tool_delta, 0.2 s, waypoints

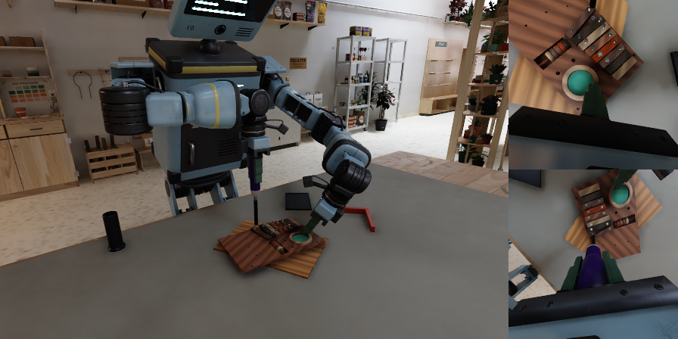R -7 275 770, 0 100 0, 39 0 -92, 34. L 141 428 730, -47 85 24, 44 0 90, 0. Base. Camera 472, -1 31 95, 100 3 0

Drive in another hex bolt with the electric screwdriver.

R500501500500500500486 L497502507499500500501 B500500500
